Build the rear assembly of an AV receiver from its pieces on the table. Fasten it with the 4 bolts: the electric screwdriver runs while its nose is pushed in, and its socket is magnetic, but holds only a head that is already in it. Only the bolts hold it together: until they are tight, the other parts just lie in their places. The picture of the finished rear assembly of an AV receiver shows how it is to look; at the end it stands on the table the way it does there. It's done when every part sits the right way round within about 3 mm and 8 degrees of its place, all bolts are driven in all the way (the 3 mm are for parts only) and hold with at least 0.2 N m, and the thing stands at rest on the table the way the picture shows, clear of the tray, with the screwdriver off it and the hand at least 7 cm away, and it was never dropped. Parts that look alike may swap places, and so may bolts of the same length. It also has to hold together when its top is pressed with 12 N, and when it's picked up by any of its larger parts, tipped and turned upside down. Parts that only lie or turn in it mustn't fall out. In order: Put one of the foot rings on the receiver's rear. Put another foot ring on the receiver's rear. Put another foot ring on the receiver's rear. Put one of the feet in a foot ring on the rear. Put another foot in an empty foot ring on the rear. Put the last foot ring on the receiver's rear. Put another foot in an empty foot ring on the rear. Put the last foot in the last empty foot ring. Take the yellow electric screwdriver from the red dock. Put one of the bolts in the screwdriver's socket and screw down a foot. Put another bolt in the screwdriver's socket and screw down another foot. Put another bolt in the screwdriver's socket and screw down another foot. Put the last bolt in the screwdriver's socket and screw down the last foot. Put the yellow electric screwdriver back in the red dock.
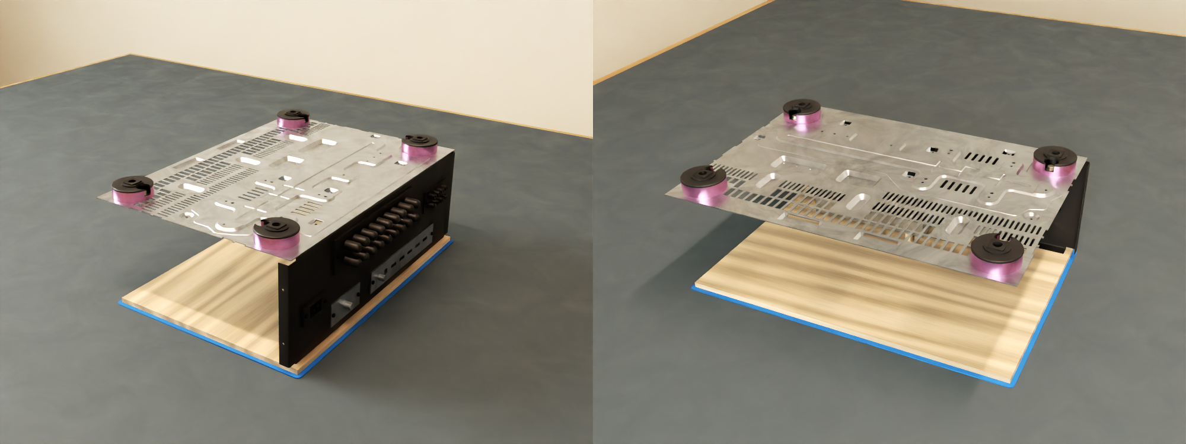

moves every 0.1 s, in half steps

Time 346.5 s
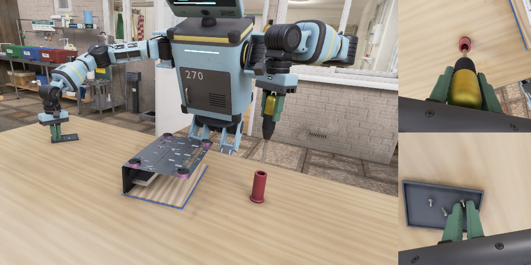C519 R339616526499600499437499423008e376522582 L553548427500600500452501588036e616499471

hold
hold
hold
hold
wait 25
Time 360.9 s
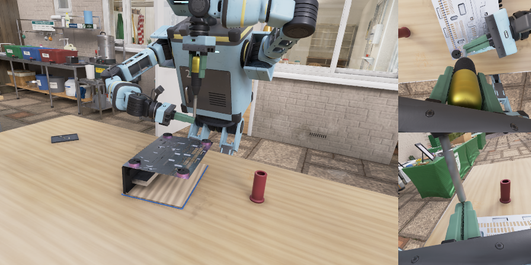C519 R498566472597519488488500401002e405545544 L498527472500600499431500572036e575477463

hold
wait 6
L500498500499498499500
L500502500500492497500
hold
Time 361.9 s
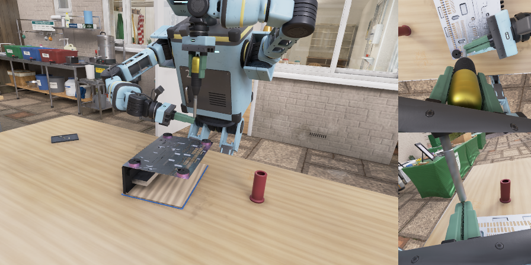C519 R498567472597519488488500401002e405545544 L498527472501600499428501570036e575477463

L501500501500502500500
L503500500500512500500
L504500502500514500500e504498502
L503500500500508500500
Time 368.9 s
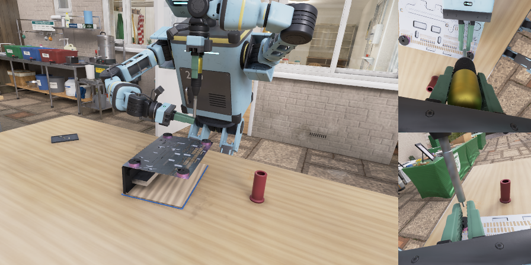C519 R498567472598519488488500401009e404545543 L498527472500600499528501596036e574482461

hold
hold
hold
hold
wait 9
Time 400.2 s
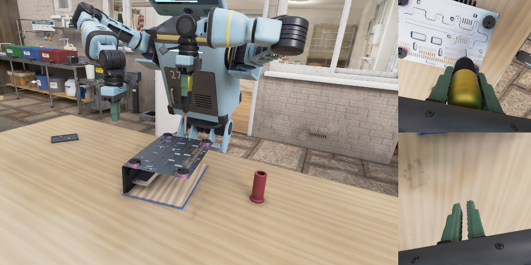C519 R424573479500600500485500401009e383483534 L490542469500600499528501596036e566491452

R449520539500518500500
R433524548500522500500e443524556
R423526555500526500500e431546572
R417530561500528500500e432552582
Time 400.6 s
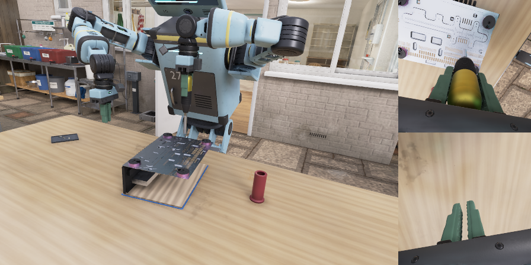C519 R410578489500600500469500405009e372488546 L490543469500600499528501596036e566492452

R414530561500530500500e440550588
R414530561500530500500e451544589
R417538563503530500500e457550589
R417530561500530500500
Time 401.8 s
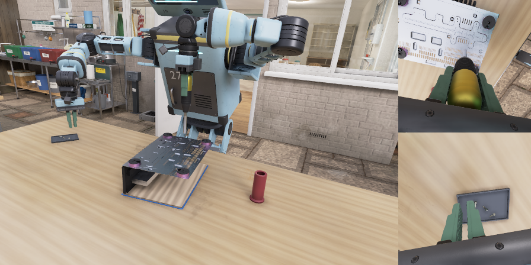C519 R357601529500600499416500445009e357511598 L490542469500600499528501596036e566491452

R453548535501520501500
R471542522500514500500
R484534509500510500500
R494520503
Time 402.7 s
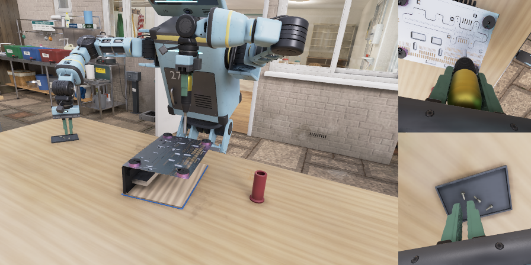C519 R350611534500600499410499457009e357514599 L490542469500600499528501596036e566491452

hold
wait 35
R500502500500504500500
R500506497501508499500
R500510497501508499500
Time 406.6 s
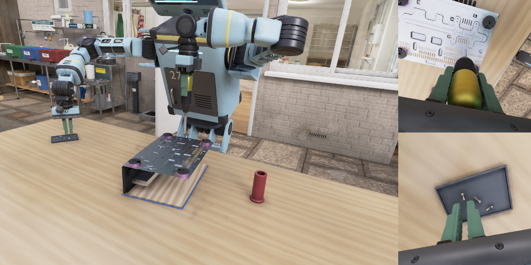C519 R350612534500600500409500459009e357514598 L490542469500600499528501596036e566491452

R502512496500510500500
R501512499
R501510499
R500510500500502500500
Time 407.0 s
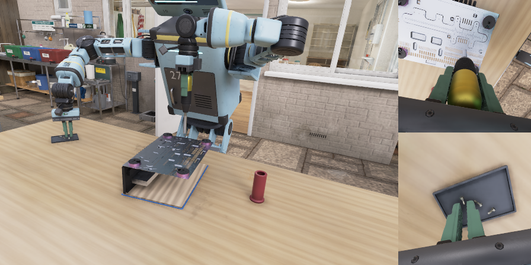C519 R350614534500600500407500463009e357515597 L490542469500600499528501596036e566491452

R500508500
R500508500
R500506500
R500504500
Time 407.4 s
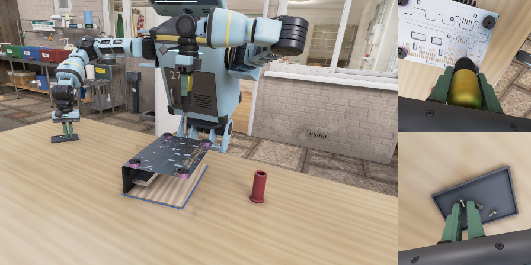C519 R350616534500600500407500464009e357515596 L490542469500600499528501596036e566491452

hold
R501502499500500500491
hold
hold
hold
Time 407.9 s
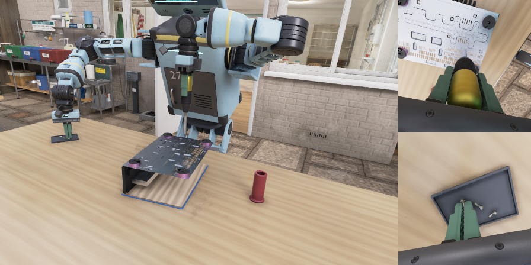C519 R350616533500600500407500464002e357515595 L490542469500600499528501596036e566491452

R501502501
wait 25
R500500500
R503486500499498499500 L494494497
R507468496496496496500 L490492493500502500500
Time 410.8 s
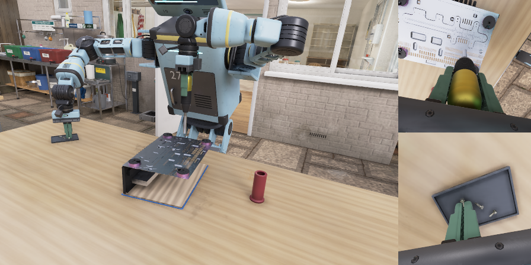C519 R350615533500600500407500464002e357515596 L490542469500600499528501596036e565491452

R522456482495494488500 L488488490500504500500
R539452466492490483500 L485488490500504500500
R559452448488486478500 L482484487500504500500
R572456436485484475500 L481480485500504500500
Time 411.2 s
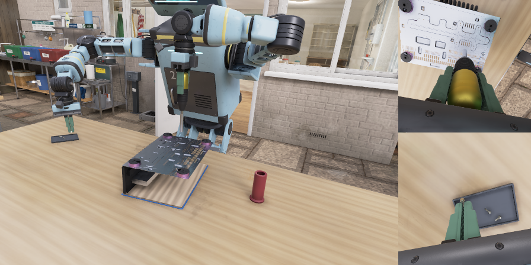C519 R356606528509599495409506458002e357513598 L487540467500600499530501595036e562490451

R582460429483484472500 L477476484500504500500
R585462430483484472500 L475476482500506500500
R585464430481484474500e500498462 L472472479499508501500
R583466428480486475500 L470468479499508501500
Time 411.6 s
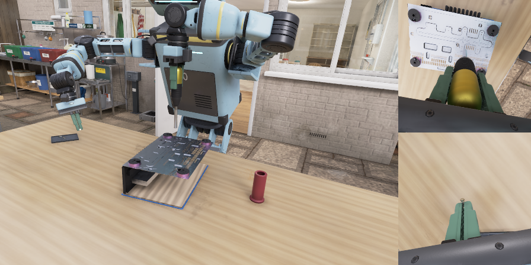C519 R376596511532593484419518444002e356513590 L481535463500600499535501594036e557488451

R582468427478486474500 L468466478500506500500
R585472430478486474500 L468468478500506500500
R585468427477486475500 L467466476500508500500
R586468428477486475500e508514447 L467466476500508500500
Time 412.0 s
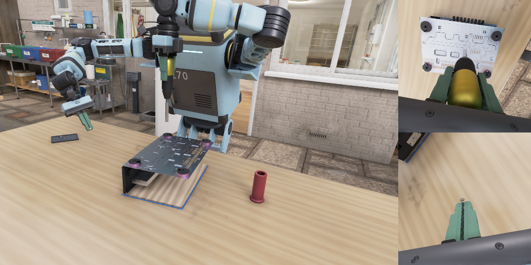C519 R394589495551582474430522433002e357516580 L474528458500600499540501592036e550485452

R585472427477488475500 L467468476500508500500
R585474427477488478500 L468468475499508501500
R586472428474488478500 L467470473499508501500
R583470428474490478500 L466474475499508501500
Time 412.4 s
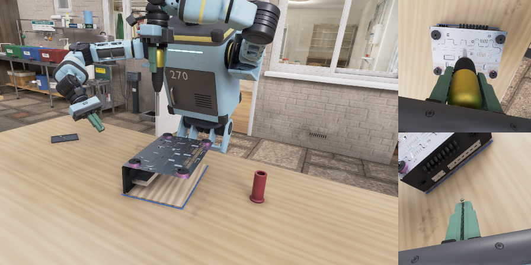C519 R413583478567566466441520422002e360522568 L467521452499600499545501589036e542483453

R582472429474492478500 L466480475500506500500
R583472428473492476500e529544446 L466486475500506500500
R580470428473492476500 L468496478500506500500
R580468428472494479500 L472502479499506499500
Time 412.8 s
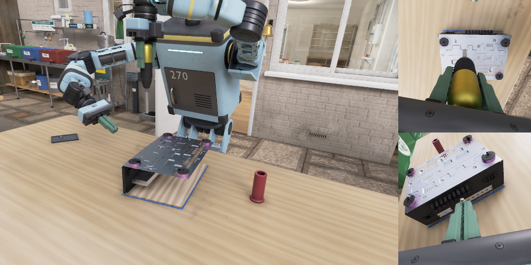C519 R431577462579546460449513415002e366531556 L459519447500600500550500587036e534482455

R580468434474494481500 L478508482499506501500
R577468439474496481500 L483512488499504501500
R567472449478496482500 L488514492500502500500
R555474460481498485500 L492514494500502500500
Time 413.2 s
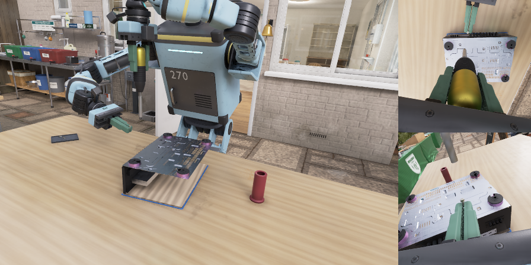C519 R447570449586527457454504411002e376542545 L455521444500600499552501585036e530484456

R541480473486500491500 L497512497
R529486484492500494500 L500510500500502500500
R514490492
hold
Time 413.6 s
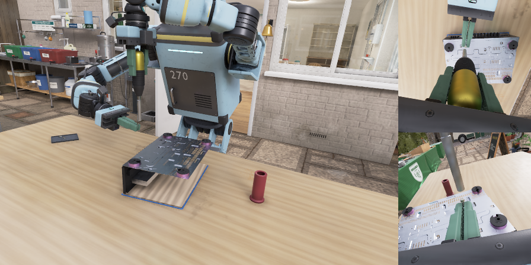C519 R454566444587519455454500411002e381546541 L455524443500600499553501585036e529485455

hold
hold
hold
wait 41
L497500503
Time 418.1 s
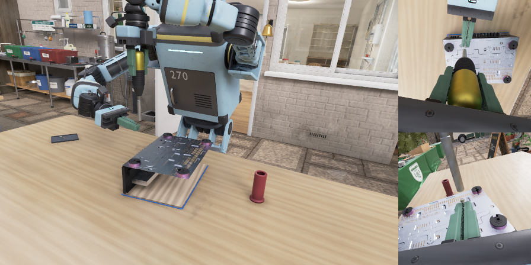C519 R453566444587519455454500411002e381545541 L455524443500600499553501585036e529485455

L493506507500502500500
L490508507
L491508505500504500500
L496506504500500500500
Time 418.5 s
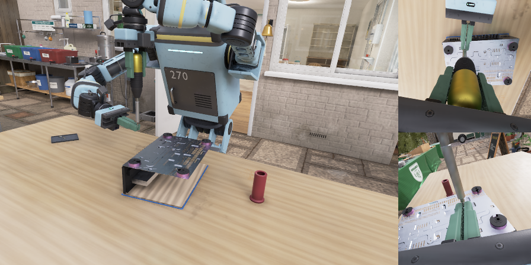C519 R453566444587519455454500411002e381545541 L453526445500600499555501583036e528486455

L499504501500492500500
L501502499
L503500497500512500500e506496500
Re499496499 L504500499500520500500
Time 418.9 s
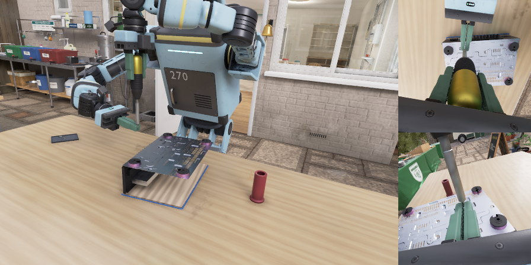C519 R453567444587520455454500411002e381546541 L453527444500600500557501582036e528486455

L501500501500506500500
L499496501499492499500
L499500501
hold
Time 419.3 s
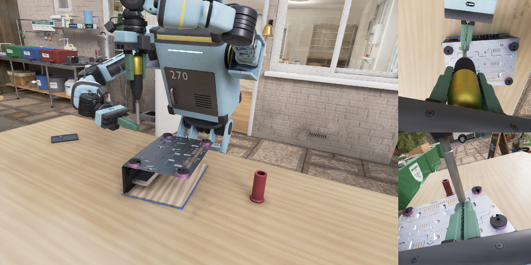C519 R453566444587519455454500411002e381545541 L453527445500600499556501583036e528486456

R500498500 L500494500
hold
hold
hold
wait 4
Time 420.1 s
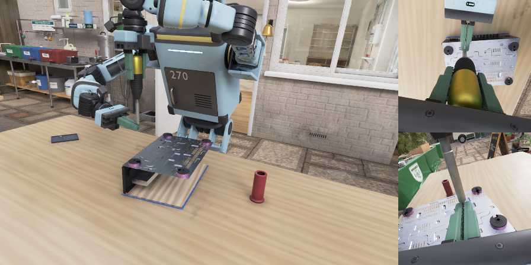C519 R453566444587519455454500411002e381545541 L453527445500600499556501583036e528486456

R500502500500500500514
R500502500500500500508
hold
hold
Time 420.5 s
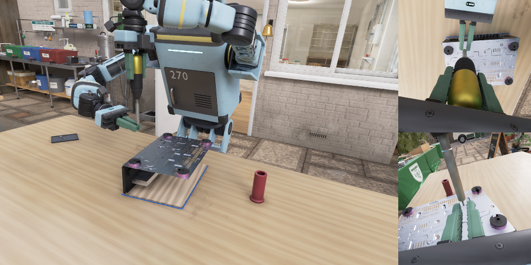C519 R453566444587519455454500411009e381545541 L453527444500600499556501583036e528486456

hold
hold
hold
hold
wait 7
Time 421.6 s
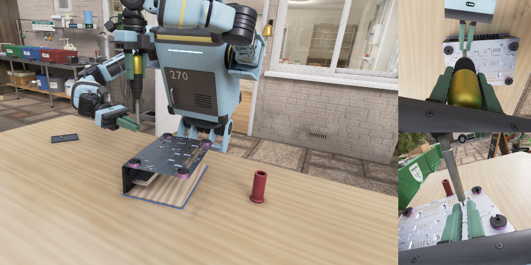C519 R453566444587519455454500411009e381545541 L453527444500600499556501583036e528486456

hold
hold
hold
hold
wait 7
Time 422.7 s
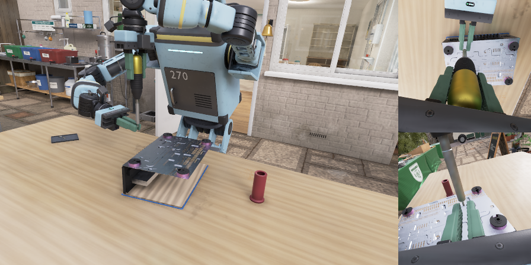C519 R453566444587519455454500411009e381545541 L453527444500600499556501583036e528486456

hold
hold
hold
hold
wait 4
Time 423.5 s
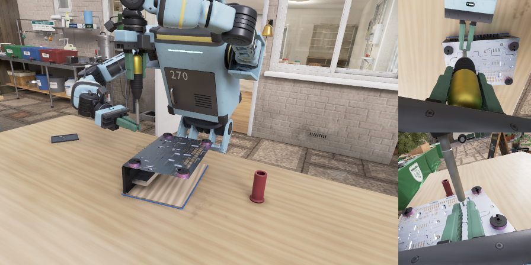C519 R453566444587519455454500411009e381545541 L453527444500600499556501583036e528486456

hold
hold
hold
hold
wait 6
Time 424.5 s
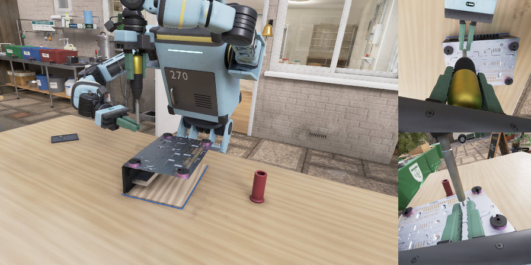C519 R453566444587519455454500411009e381545541 L453527444500600499556501583036e528486456

hold
hold
hold
hold
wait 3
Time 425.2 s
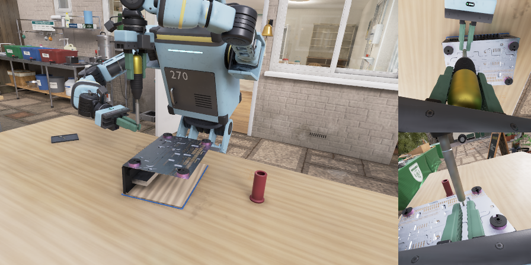C519 R453566444587519455454500411009e381545541 L453527444500600499556501583036e528486456

hold
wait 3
R493498504 L503488500500498500500
R481496512503500500500 L507476496500496500500
R472496517510502499500 L517468486499494501500
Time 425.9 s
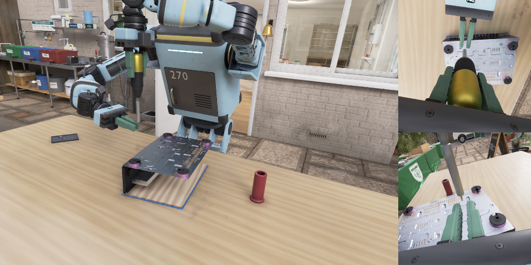C519 R452566445587520455454501411009e380545542 L454525444500600499554501584036e529485456

R468500519518504499500 L532472476500490500500
R465504521527506500500 L551486461500488500500
R462508527533508500500 L564504451500486500500
R459510530535508500500 L571520447500484500500
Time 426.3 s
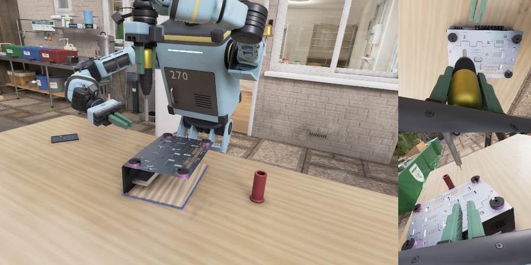C519 R445566449586526456451514414009e374539547 L462522438500600499548501588036e537484454

R459510532535510500500 L571532447500484500500
R459510532535510500500 L567540449500484500500
R458512534535512500500e475458523 L567544449500484500500
R458512534535512500500 L563546453500484500500
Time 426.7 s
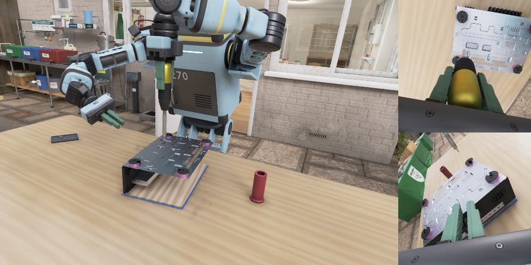C519 R435569457582538458444539427009e368531552 L479531425500600499536501593036e550490451

R458512534535514500500 L557548458500484500500
R458516534534514501500 L544548468501486499500
R456516532533516500500 L532546476500490500500
R458516534533516500500 L519538485500492500500
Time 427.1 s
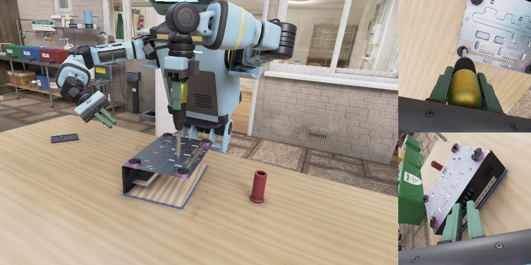C519 R426572465578548460437556446009e363524558 L489542417500600499526501597036e558495450

R459516535534516501500 L510530493
R461514534532518503500 L504516499500498500500
R459514535532518503500e488464519 L501506501
R459514535531518501500
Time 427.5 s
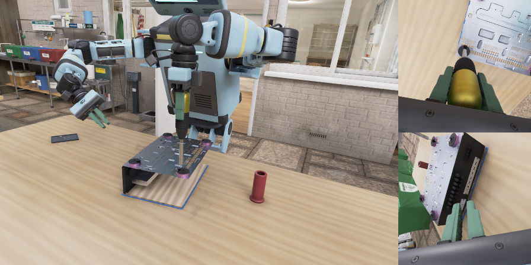C519 R417576472572559463431566471009e361517563 L490547416500600499524501597036e559498450

R459516535530520503500
R459514532530522503500
R459514535530522503500
R459514535530522503500
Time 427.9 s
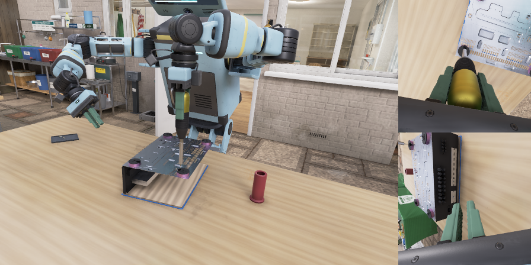C519 R408579480566567466428569498009e359511568 L490546416500600499524501597036e559498450

R459514535530524505500
R459516535528524504500
R458514534528524504500e498474515
R458516534528526504500
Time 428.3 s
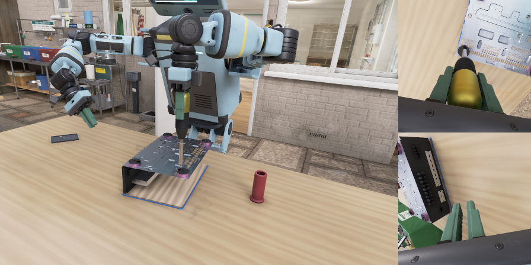C519 R399582488558576470429565526009e358506573 L490546416500600499524501597036e559498450

R459514532525526504500e496494525
R459516535524526505500e493510531
R459514535525526507500e495506530 Le500494500
R459514535525528507500e496508528
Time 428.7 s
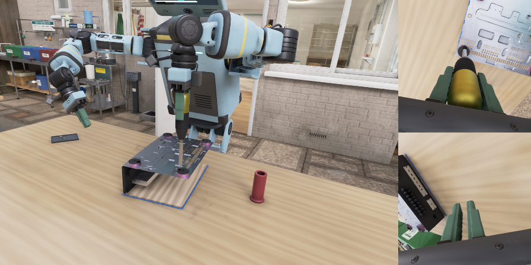C519 R391585494551582474433557548009e357506579 L490547416500600500524500597036e559498450

R459510532522528506500
R458518537522530506500
R458518534522530506500e496508525
R458516534521530508500
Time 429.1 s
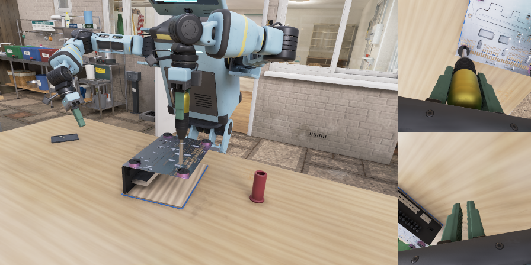C519 R381589503541589479446542573009e356507584 L490546416500600499524501597036e559497450

R459516535521530508500e499510525
R459512532518530508500
R459520535518532508500
R459522535518532508500
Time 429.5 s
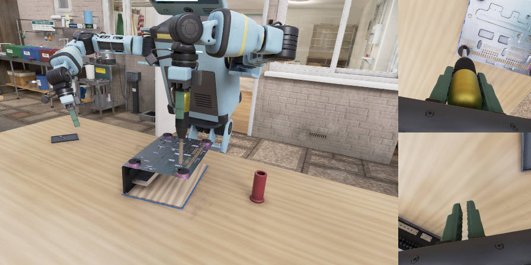C519 R372593510532593484464528589009e356508589 L490547416500600499524501597036e559497450

R458516534517532509500e499510523
R458518534515532510500
R458520534515532510500
R458518531514532512500
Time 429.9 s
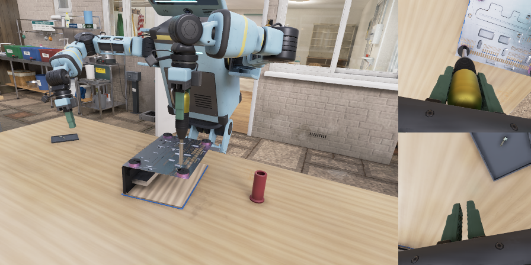C519 R363596518522597489486515598009e356510594 L490546416500600499524501597036e559497450

R459522532514532512500
R462524533512534510500
R462526533511534512500e502514514
R465528530511532512500
